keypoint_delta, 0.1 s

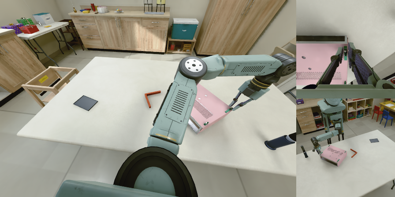R 487 445 336, -10 99 -5, 47 0 -88, 14. Base. Camera 574, 0 75 66, 100 0 0

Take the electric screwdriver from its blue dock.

R500494500494500511506500489
